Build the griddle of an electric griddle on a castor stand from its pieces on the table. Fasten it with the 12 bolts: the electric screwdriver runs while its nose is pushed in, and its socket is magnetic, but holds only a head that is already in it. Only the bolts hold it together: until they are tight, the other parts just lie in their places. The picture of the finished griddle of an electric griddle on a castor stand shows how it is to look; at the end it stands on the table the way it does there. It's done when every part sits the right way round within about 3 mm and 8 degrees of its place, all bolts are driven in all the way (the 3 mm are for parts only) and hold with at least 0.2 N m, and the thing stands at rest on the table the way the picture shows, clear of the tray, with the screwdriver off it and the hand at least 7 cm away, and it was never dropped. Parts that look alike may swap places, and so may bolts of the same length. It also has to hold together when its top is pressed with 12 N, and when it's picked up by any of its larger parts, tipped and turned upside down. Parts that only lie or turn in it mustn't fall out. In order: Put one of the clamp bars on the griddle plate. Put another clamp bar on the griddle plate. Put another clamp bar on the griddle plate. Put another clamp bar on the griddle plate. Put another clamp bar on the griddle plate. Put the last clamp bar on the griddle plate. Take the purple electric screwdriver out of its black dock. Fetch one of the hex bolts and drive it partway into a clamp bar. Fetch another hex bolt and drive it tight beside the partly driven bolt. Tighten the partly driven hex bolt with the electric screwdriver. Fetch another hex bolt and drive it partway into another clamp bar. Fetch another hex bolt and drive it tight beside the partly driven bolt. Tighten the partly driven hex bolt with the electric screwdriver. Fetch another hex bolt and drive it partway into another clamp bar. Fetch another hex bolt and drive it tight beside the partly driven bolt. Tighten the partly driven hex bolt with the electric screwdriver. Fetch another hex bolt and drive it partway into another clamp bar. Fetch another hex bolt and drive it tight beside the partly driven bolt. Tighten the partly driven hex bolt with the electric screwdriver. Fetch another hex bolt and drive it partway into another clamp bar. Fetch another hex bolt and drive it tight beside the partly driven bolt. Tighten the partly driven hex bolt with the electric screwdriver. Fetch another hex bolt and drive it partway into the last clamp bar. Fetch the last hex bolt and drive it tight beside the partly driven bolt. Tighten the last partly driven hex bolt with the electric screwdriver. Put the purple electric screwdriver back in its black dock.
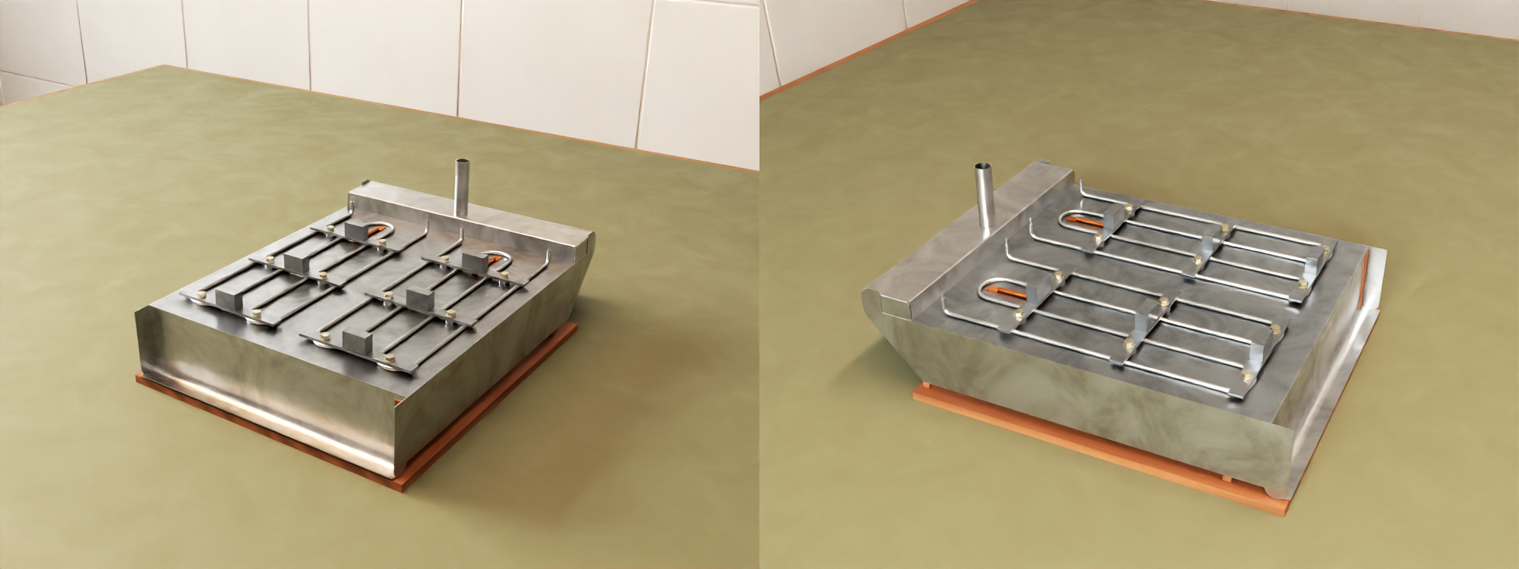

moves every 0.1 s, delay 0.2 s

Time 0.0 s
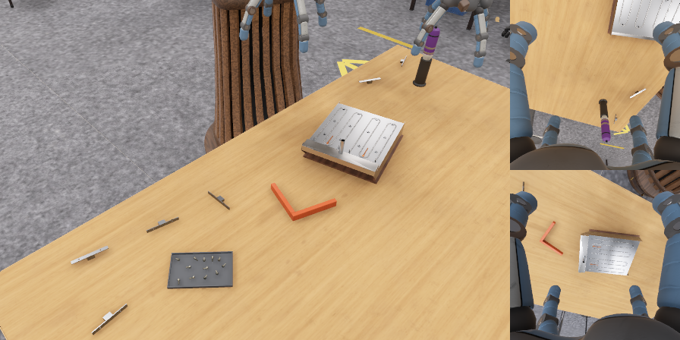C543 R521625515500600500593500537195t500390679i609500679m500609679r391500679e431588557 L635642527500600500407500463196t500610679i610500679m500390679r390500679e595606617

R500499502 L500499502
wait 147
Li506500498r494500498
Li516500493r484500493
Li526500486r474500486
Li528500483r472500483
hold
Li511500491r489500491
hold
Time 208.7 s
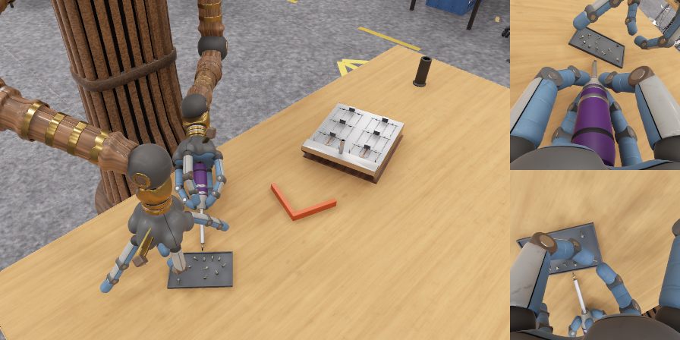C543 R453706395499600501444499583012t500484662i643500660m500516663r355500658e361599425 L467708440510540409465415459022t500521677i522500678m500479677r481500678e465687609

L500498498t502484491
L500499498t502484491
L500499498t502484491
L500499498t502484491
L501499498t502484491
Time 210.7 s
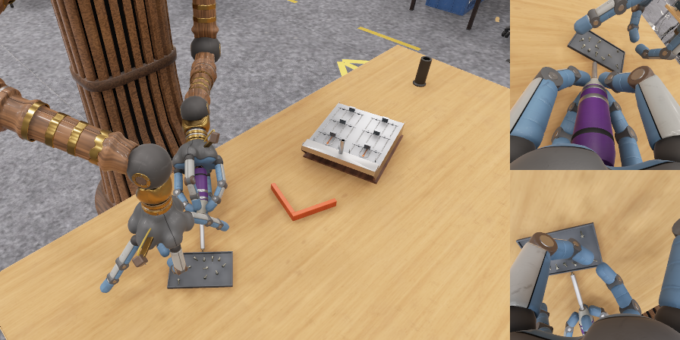C543 R453706395499600501444499583012t500484662i643500660m500516663r355500658e361599425 L467708436510541409474413458022t500521678i522499678m500479677r481500678e459687605

L499499502501502496500t502484491
Lt502484491
Lt502484491
Lt502484491
Lt502484491
Lt502484491
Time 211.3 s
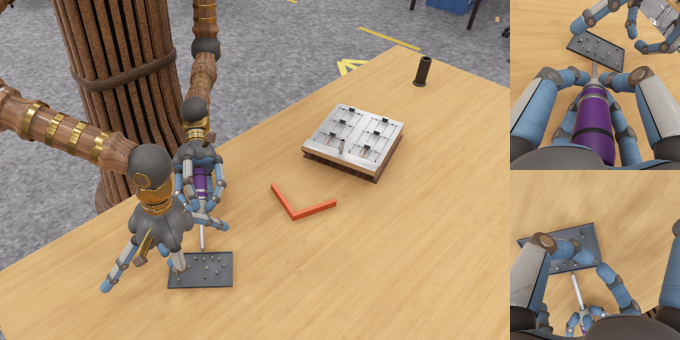C543 R453706395499600501444499583012t500484662i643500660m500516663r355500658e361599425 L467708436510540409466416459022t500521678i522499678m500479677r481500678e459687605

Lt502484491
Lt502484491
L500498504t502484491
L499496506t502484491
L499493507t502484491
L500493509t502484491
L499495511t502484491
L499495510t502484491
L499496507t502484491i468499480
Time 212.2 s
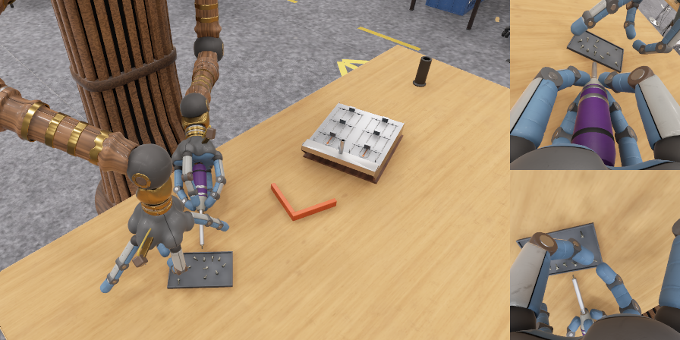C543 R453706395499600501444499583012t500484662i643500660m500516663r355500658e361599425 L467707439510541409466416459022t500521677i522499678m500479677r481500678e462687607

L500497505t502484491e498500502
L499498506t502484491
L500497506t502484490e497500503
L499498506t502484490
L501498504t502484490i469499479
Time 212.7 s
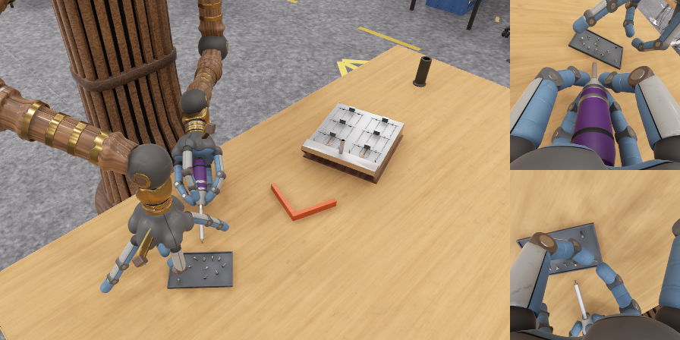C543 R453706395499600501444499583012t500484662i643500660m500516663r355500658e361599425 L467706442510541409466416459022t500521678i522499678m500479677r481499678e465687610

Lt502484491
Lt502484491
L499498502t502484491
Lt502484491
Lt502484490
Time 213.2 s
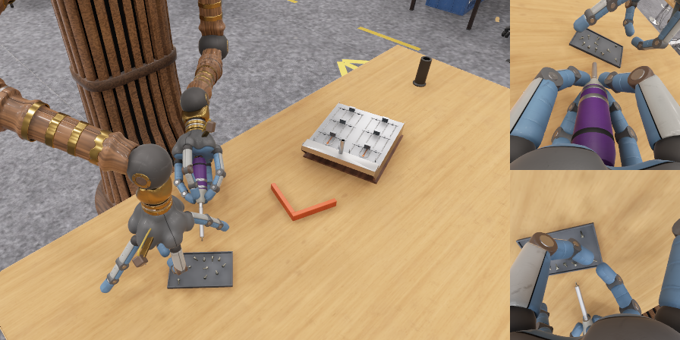C543 R453706395499600501444499583012t500484662i643500660m500516663r355500658e361599425 L466705443510541409466416458022t500521677i522499678m500479677r481499678e465687611

Lt502484490
Lt502484490
Lt502484491
Lt502484491
Lt502484491
Lt502484491
Lt502484490i469500479
Lt502484490
Lt502484490
Lt502484491
Lt502484491
Lt502484491
Lt502484490
Lt502484490
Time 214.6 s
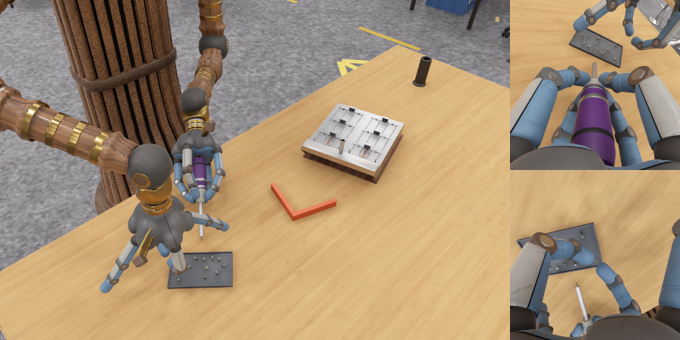C543 R453706395499600501444499583012t500484662i643500660m500516663r355500658e361599425 L466705443510541409466416458022t500521677i522499678m500479677r481500678e465687611

Lt502484490
Lt502484490
Lt502484490
Lt502484490
Lt502484490
Lt502484490
Lt502484490
Lt502484490
Lt502484490
Lt502484490
Lt502484490
Lt502484490
Lt502484490
Lt502484490
Lt502484490m500530480
Lt502484490
Lt502484490
Lt502484490
Lt502484490m501530480
Lt502484490
Lt502484490
Lt502484490
Lt502484490
Lt502484491
Lt502484491
Lt502484490
Lt502484490
Lt502484490
Lt502484490
Lt502484490
Lt502484491
Lt502484491
Lt502484491
Lt502484490
Lt502484490
Lt502484490
Lt502484490
Lt502484491
Lt502484491
Lt502484490
Lt502484490
Lt502484490
Lt502484490
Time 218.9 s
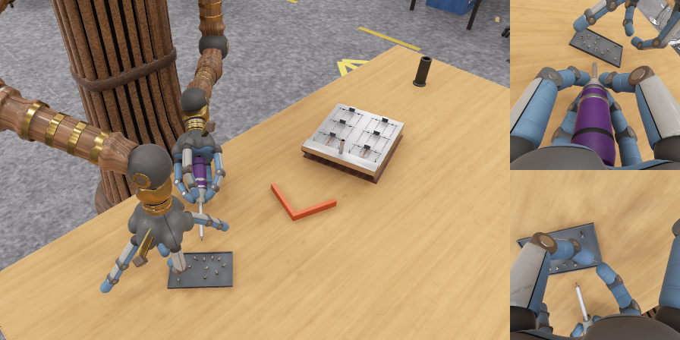C543 R453706395499600501444499583012t500484662i643500660m500516663r355500658e361599425 L466705443510541409466416458022t500521677i522499678m500479677r481500678e465687611

Lt502484491r528497482
Lt502484491
Lt502484491
Lt502484490
Lt502484490
Lt502484490
R500499502499504500500 L505495504t502484491
R500500502499510500500 L510491508t502484491
R501500502500520500500e504503500 L519484514t502484491
R502500502500528500500 L527477518501500500500t502484490e518499511
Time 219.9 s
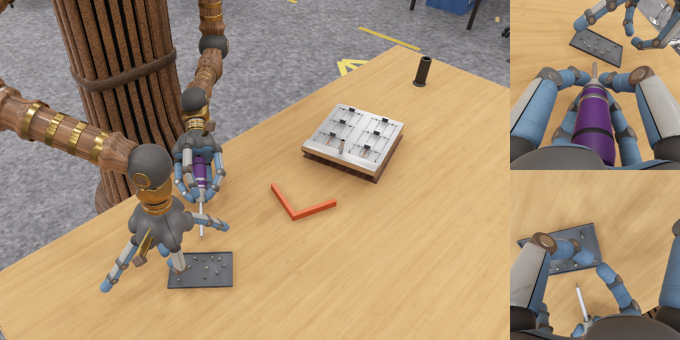C543 R453706395499600500446500584012t500484662i643500660m500516663r355500658e361599425 L467705444510541409466416458022t500521677i522499678m500479677r481499678e466687612

R503500503500532500500 L533473521t502484490
R502500503500534500500 L534471522501501499500t502484490
R501500502500536500500 L537473523502501499500t502484491r528498482
R502501502500537500500e504508502 L535474524503501499500t502484491
R502502503500537500500 L535476525504500498500t502484491
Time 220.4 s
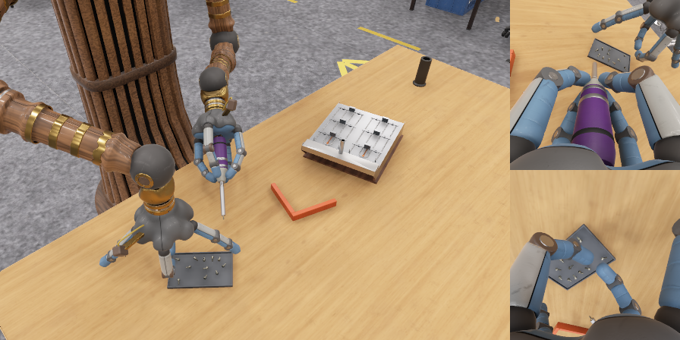C543 R455707395499600500495500600012t500484662i643500660m500516663r355500658e361602426 L482693453510542410465417457022t500521677i522500678m500479677r481499678e476686618

R503501503499538500500 L535478525504501498500t502484491
R502501502500538501500e504509502 L535479524504501499500t502484490
R502501502500538500500 L536479524505501498500t502484490
R502501502500536500500 L536480524506501498500t502484490e506500496
R502501502500535500500 L536481524506502498500t502484491
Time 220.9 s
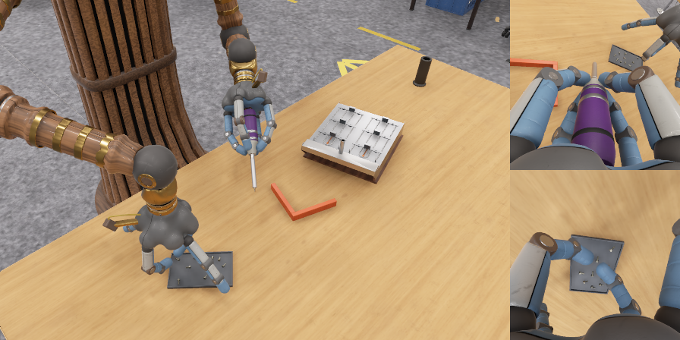C543 R456708396499600500563500578012t500484662i643500660m500516663r355500658e361607427 L501681465509548413462420453022t500521677i522500678m500479677r481500678e484684624

R502501502500536500500e505508502 L537482526507502497500t502484491
R502502503500537500500 L539484529508502497500t502484491
R502502503499537500500 L539485530509503497500t502484491e528493496
R502502503499537500500 L540486529510503497500t502484490e550485504
R503500502500538500500 L540486527510503497500t502484490
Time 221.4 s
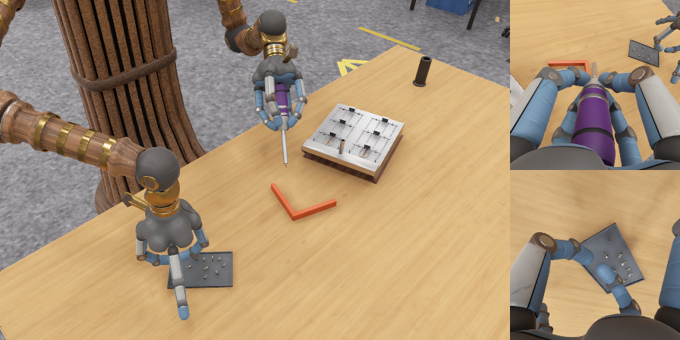C543 R457710396500600501598500518012t500484662i643500660m500516663r355500658e361612429 L521672478508558419456429445022t500521677i522500678m500479677r481500678e489684622

R503501503500538500500e506510504 L539487526510504496500t502484490e560473511
R502501503500538500500 L539489526512505496500t502484491
R501501502500538500500 L542491527513505497500t502484491e555467510
R501501502500536500500 L542492528513505497500t502484491e551465510
R501501502500534500500 L542493528514506497500t502484491
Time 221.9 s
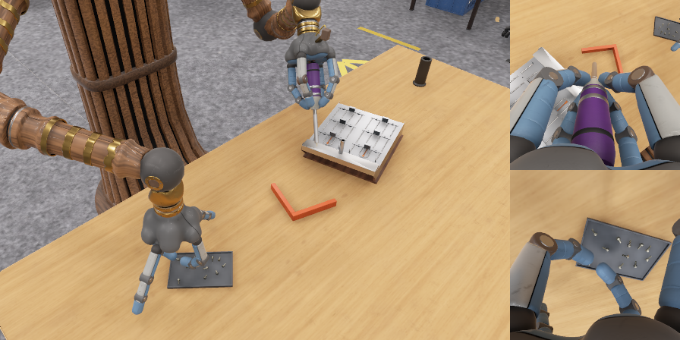C543 R458711397500600500585500448012t500484662i643500660m500516663r355500658e362618431 L543666493507572431447444436022t500521677i522500678m500479677r481500678e517672626

R501501503500533500500e505510504 L542495527515507497500t502484491e545462506
R501501502500531500500 L542497526515508497500t502484491
R501501502499523500500 L538499525515508497500t502484491e535464503
R500500502500514500500 L532501522514507498500t502484491e534461505
R499499501500508500500 L532502522515507498500t502484491e532460503
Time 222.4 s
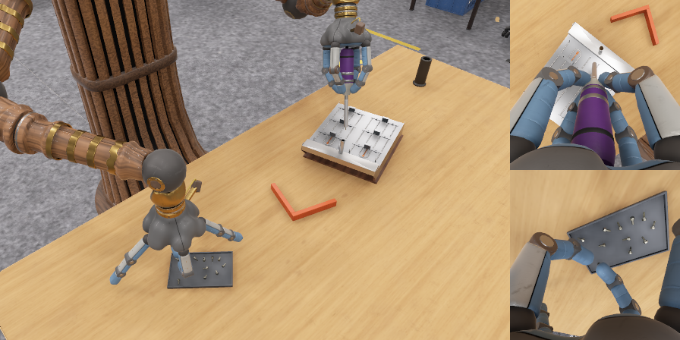C543 R459712398500600500536500407012t500484662i643500660m500516663r355500658e362624434 L566664508504587451436465432022t500521677i522500678m500479677r481500678e541653631

L537503525516509498500t502484491
L539505526517510499500t502484491e526463492
L538507525518510500500t502484491
L531507521516509500500t502484491e520467488
R499499500 L521508514511506500500t502484491m500529481e516469493
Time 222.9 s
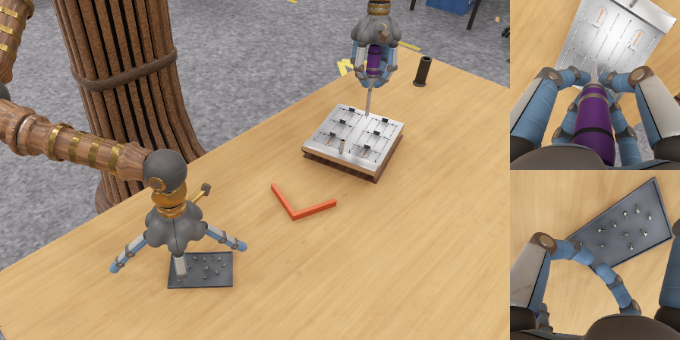C543 R459712398500600500521500402012t500484662i643500660m500516663r355500658e363626435 L586667521501597478424486436022t500521677i522500678m500479677r481500678e556633631

L512507509507503499500t502484491e512476497
L505504505t502484491
L501501502t502484491
Lt502484491
Lt502484491
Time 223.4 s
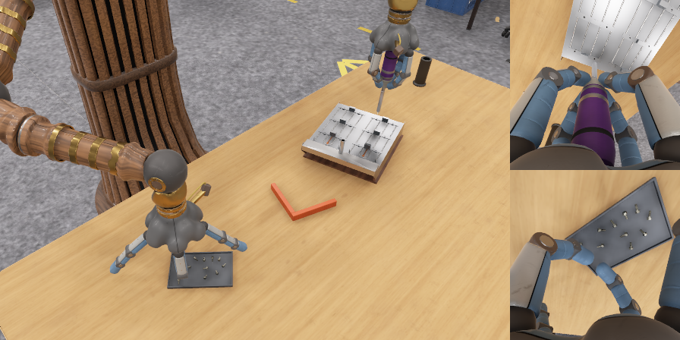C543 R459713398500600500522500402012t500484662i643500660m500516663r355500658e362626435 L597672529500600496418498443022t500521677i522500678m500479677r481500678e564620629

Lt502484491
Lt502484491
Lt502484491
Lt502484491
Lt502484491
Lt502484491
Lt502484491
Lt502484491
Lt502484491
Lt502484491
L499499500t502484491
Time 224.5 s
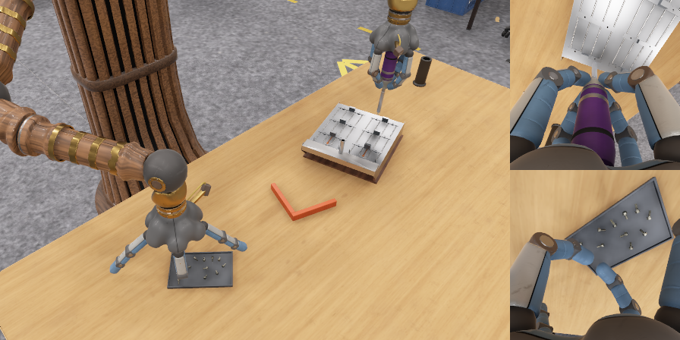C543 R459712398500600500522500402012t500484662i643500660m500516663r355500658e363626435 L597673529500600496418498443022t500521677i522500678m500479677r481500678e563620629

L500501499t502484491
L500502497t502484491
L500502497t502484491
L500502498t502484491
L500501500t502484491
L499501501t502484491
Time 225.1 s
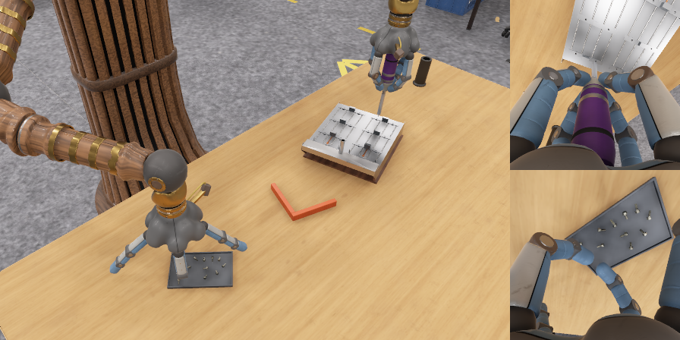C543 R459712398500600500522500402012t500484662i643500660m500516663r355500658e363626435 L598674527500600496418498443022t500521677i522500678m500479677r481500678e563621627

L499501501t502484490i469499479
Lt502484490
L499499501t502484491
Lt502484491
Lt502484491
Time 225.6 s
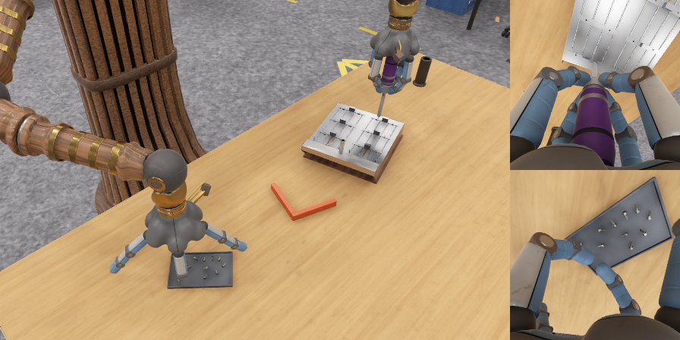C543 R459712398500600500522500402012t500484662i643500660m500516663r355500658e363626435 L598676527500600496418498443022t500521677i522500678m500479677r481500678e563622627

Lt502484491
Lt502484491
Lt502484491
Lt502484491
L499500500t502484491
Lt502484491
Lt502484491
Lt502484491
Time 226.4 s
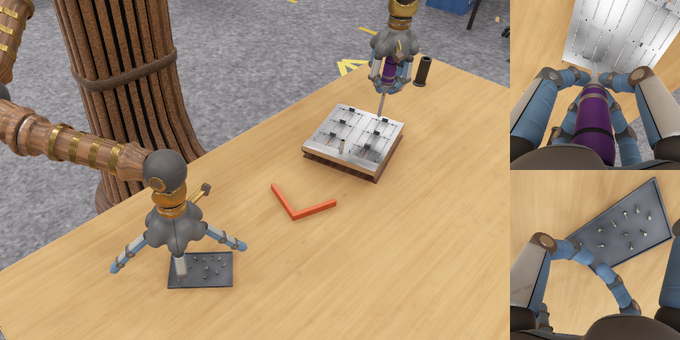C543 R459712398500600500522500402012t500484662i643500660m500516663r355500658e363626435 L598676527500600496418498443022t500521677i522500678m500479677r481500678e563622627

Lt502484491
Lt502484491
Lt502484491
Lt502484491
Lt502484491
L500498501t502484491
L499497502t502484491
L498496502t502484491
L497496502t502484491
L496496502t502484490
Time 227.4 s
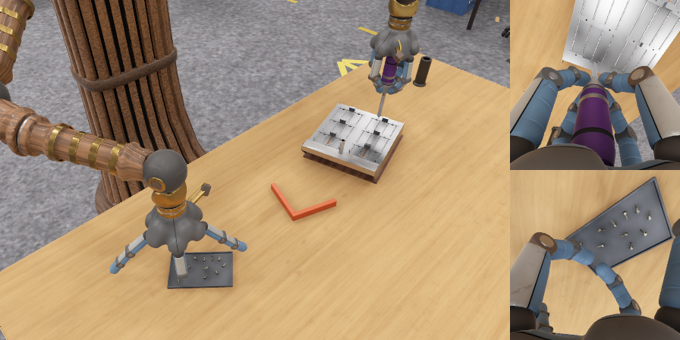C543 R459713398500600500522500402012t500484662i643500660m500516663r355500658e363626435 L598676527500600496418498443022t500521677i522500678m500479677r481500678e563622627

L497498502t502484490
L499499501t502484490
L500500500t502484491e501497497
Lt502484491m501529481
L499499502t502484491
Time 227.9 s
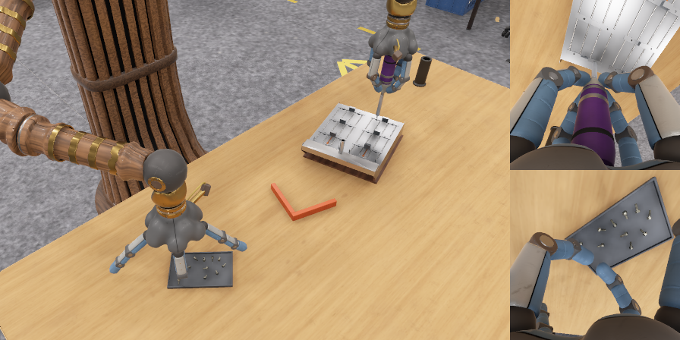C543 R459712398500600500522500402012t500484662i643500660m500516663r355500658e363626435 L597676528500600496418498443022t500521677i522500678m500479677r481500678e563622628

Lt502484490
L498500501t502484491i469499480
L498500500t502484491
L499500499500501500500t502484491
Lt502484490
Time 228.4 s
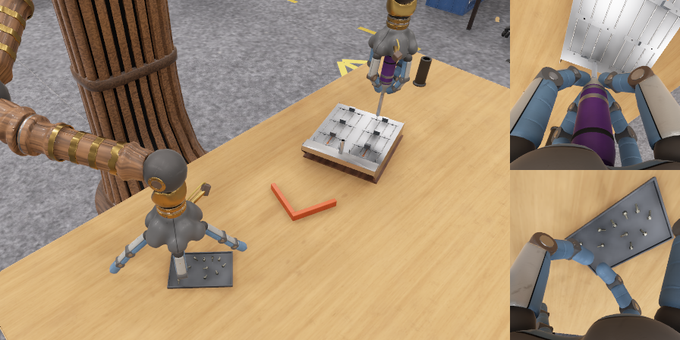C543 R459712398500600500522500402012t500484662i643500660m500516663r355500658e363626435 L597676528500600496418498443022t500521677i522500678m500479677r481499678e563622628

L500500500t502484491
L500500501t502484491
Lt502484491
L499501502t502484491
L499501501t502484491
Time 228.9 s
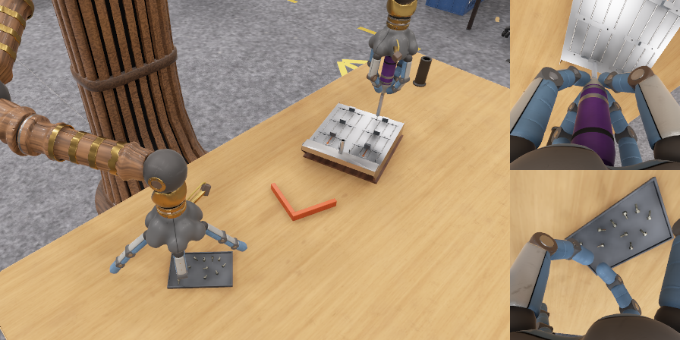C543 R459712398500600500522500402012t500484662i643500660m500516663r355500658e363626435 L597676528500600496418498443022t500521677i522499678m500479677r481499678e563621628

Lt502484491
Lt502484491
Lt502484491
Lt502484491
Lt502484491
Lt502484491r528499482
Lt502484491
Lt502484491
Lt502484491
Lt502484491
L500500500t502484491
L500499501t502484491
L501499501t502484491
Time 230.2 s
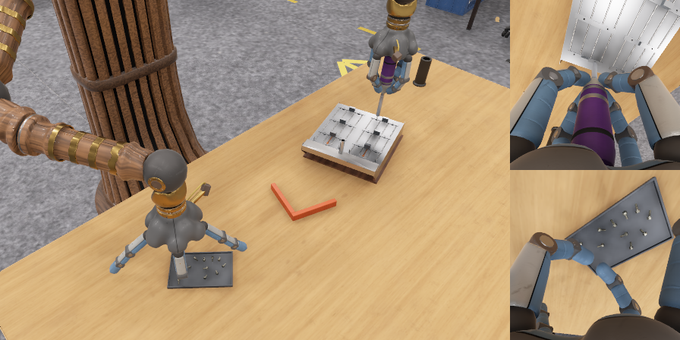C543 R459712398500600500522500402012t500484662i643500660m500516663r355500658e363626435 L597676528500600496418498443022t500521677i522500678m500480677r481500678e563622628

L500500502t502484491
L498500502t502484490
L497499502t502484491
L497499501t502484491
L498500499t502484491
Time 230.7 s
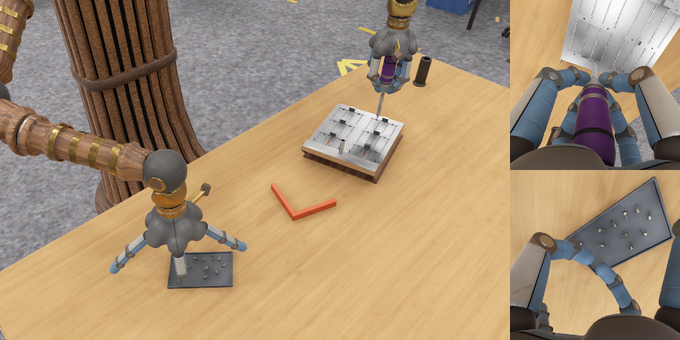C543 R459712398500600500522500402012t500484662i643500660m500516663r355500658e363626435 L597676528500600496418498443022t500521677i522500678m500480677r481500678e563622628

Lt502484491
L500499499t502484491
L501499500t502484491
L501500501t502484491
L501500502t502484491m501528482
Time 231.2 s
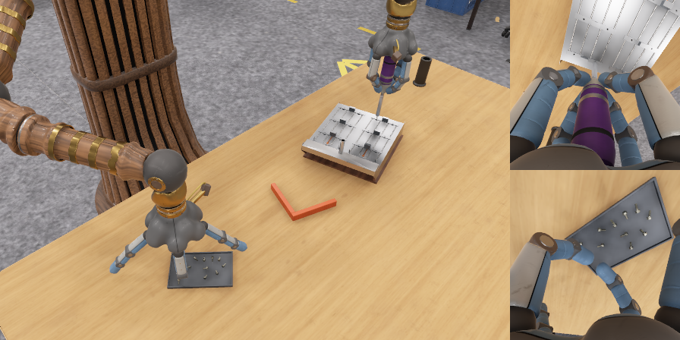C543 R459712398500600500522500402012t500484662i643500660m500516663r355500658e363626435 L597676528500600496418498443022t500521677i522500678m500480677r481500678e563622628

L500500502t502484490
L499500502t502484490r528498482
L498500501t502484490
Lt502484491
Lt502484491
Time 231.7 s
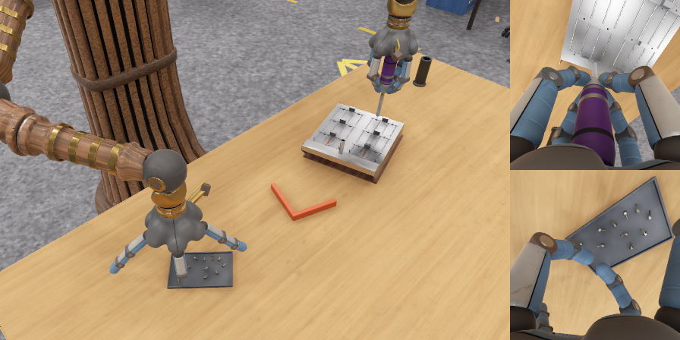C543 R459712398500600500522500402012t500484662i643500660m500516663r355500658e363626435 L597676528500600496418498443022t500521677i522500678m500480677r481500678e563622628

L499500500t502484491
Lt502484491
L499501501t502484491
Lt502484491
Lt502484490
Lt502484490
Lt502484491
Lt502484491
Lt502484491
L500500500t502484491
L500499500t502484490
Lt502484490
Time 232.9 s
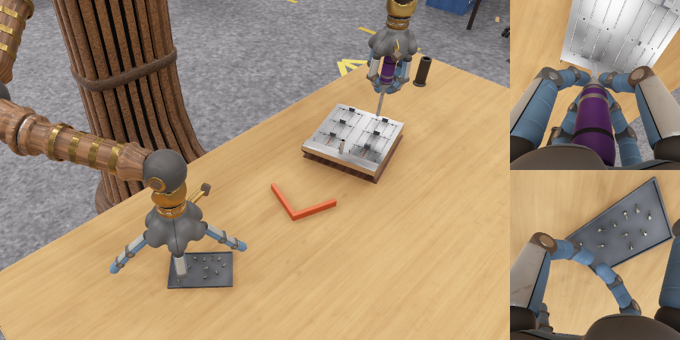C543 R459712398500600500522500402012t500484662i643500660m500516663r355500658e363626435 L597676528500600496418498443022t500521677i522500678m500480677r481500678e563622628

L501500501t502484490
L500500502t502484491
L498499502t502484490
L497499502t502484490
L497500501t502484491
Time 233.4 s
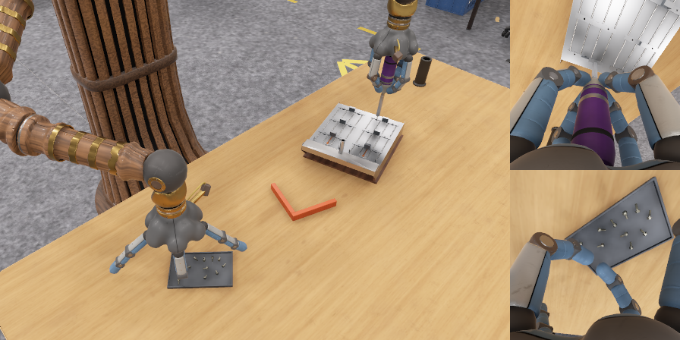C543 R459712398500600500522500402012t500484662i643500660m500516663r355500658e363626435 L597676528500600496418498443022t500521677i522500678m500480677r481500678e563622628

L497499499t502484491m500528482
L498499498t502484491
L501499498t502484490r528498481e503496495
L502499500t502484490
L502499502t502484490
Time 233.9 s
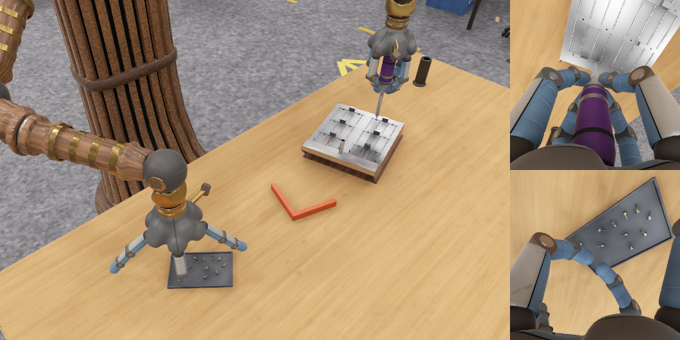C543 R459712398500600500522500402012t500484662i643500660m500516663r355500658e363626435 L597676528500600496418498443022t500521677i522500678m500480677r481500678e562622628

Lt502483490
L499497503t502484490
L497497503t502484490
L497498501t502484490
L497499499t502484490
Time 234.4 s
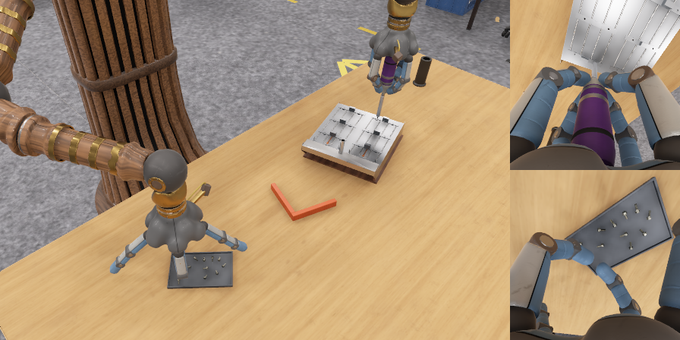C543 R459712398500600500522500402012t500484662i643500660m500516663r355500658e362626434 L598676528500600496418498443022t500521677i522500678m500480677r481500678e563622628

Lt502484490
L500499500t502484490m501528482
Lt502484490
Lt502484490
Lt502484490
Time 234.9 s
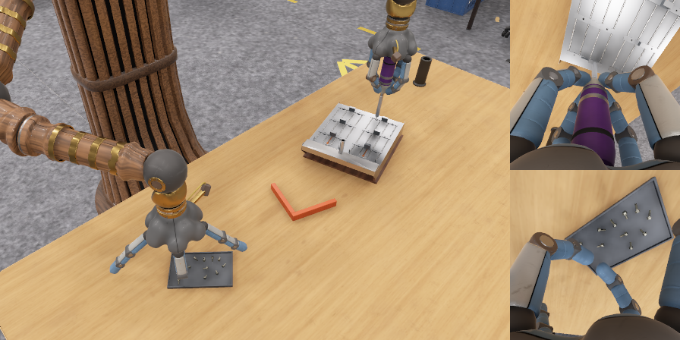C543 R459712398500600500522500402012t500484662i643500660m500516663r355500658e363626434 L597677528500600496418498443022t500521677i522500678m500480677r481500678e563622628

Lt502484490
Lt502484490
Lt502484490
Lt502484490
Lt502484490
L499499501t502484490
L499500501t502484490
Lt502484490
L499499501t502484490
Lt502484490
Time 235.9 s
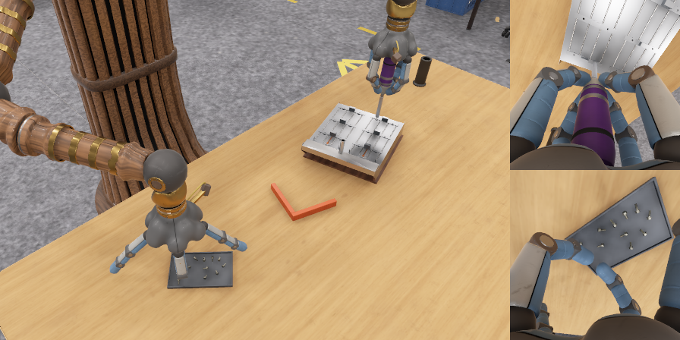C543 R459712398500600500522500402012t500484662i643500660m500516663r355500658e363626434 L597677528500600496418498443022t500521677i522500678m500480677r481500678e563622628

L499499502t502484490
L498499501t502484490
L498499499t502484490
L499499499t502484490
L501499499t502484491
L502499501t502484491
L501499503t502484491
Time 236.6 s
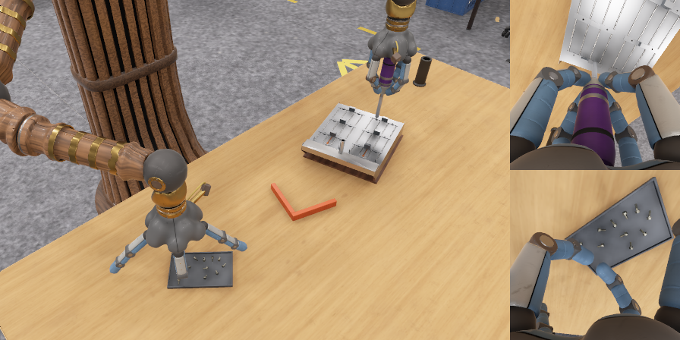C543 R459712398500600500522500402012t500484662i643500660m500516663r355500658e363626435 L597677528500600496418498443022t500521677i522500678m500480677r481500678e563622628

L499499503t502484490
L497499502t502484490
L497499500t502484490
L497500498t502484490
L499500498t502484491
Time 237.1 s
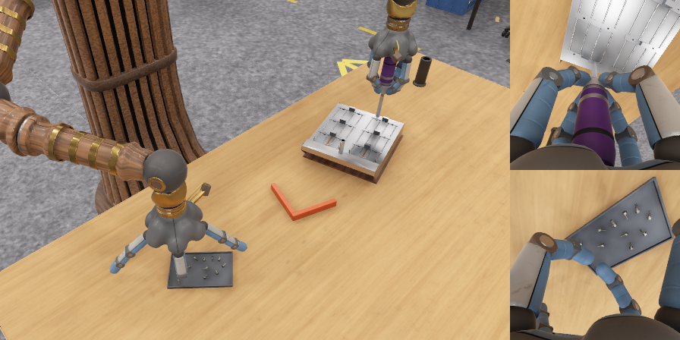C543 R459712398500600500522500402012t500484662i643500660m500516663r355500658e363626434 L597677528500600496418498443022t500521677i522500678m500480677r481500678e562623629

L501500500t502484491r529499481
Lt502484491
L499501502t502484490
L498502501t502484490
L498503501t502484490
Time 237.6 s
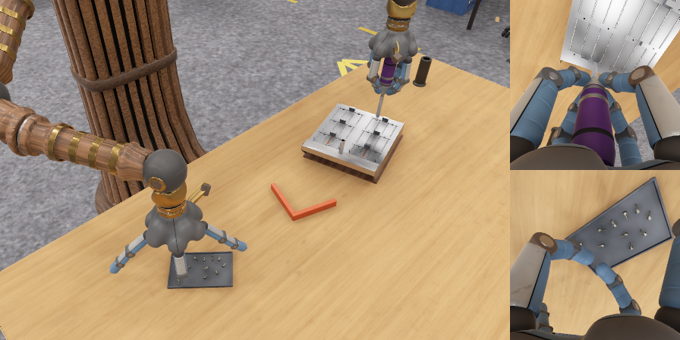C543 R459712398500600500522500402012t500484662i643500660m500516663r355500658e363626435 L597677528500600497418498443022t500521677i522500678m500480677r481500678e563622628

L498503500t502484491
L498503500t502484491
L499503500t502484491
L500503501t502484491
Lt502484491m500527483
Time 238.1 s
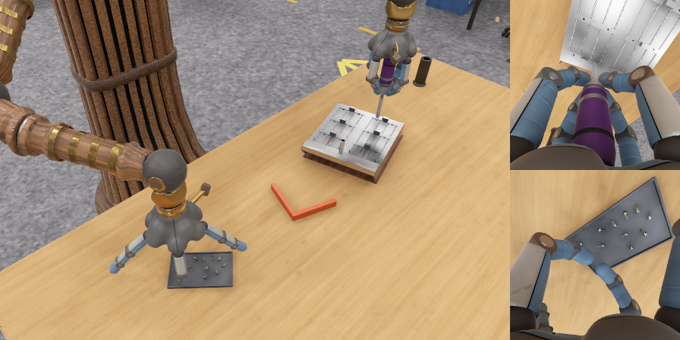C543 R459712398500600500522500402012t500484662i643500660m500516663r355500658e363626435 L597678528500600496418498443022t500521677i522500678m500480677r481500678e562623628

Lt502484490
L499502502t502484490
Lt502484490
Lt502484491
Lt502484491
